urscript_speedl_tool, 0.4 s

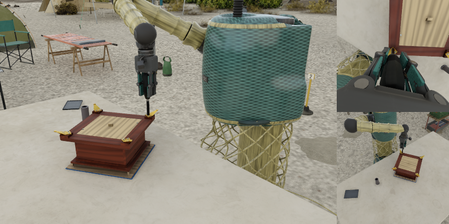R -91 396 1225, 0 100 -1, -87 0 50, 29. Base. Camera 661, 0 37 93, 100 1 0

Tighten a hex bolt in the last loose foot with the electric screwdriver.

speedl(in_tool([0.000, -0.003, 0.007, 0.00, 0.00, 0.00]), a=5)
rq_move(255)
set_base([0.000, 0.000, 0.000])
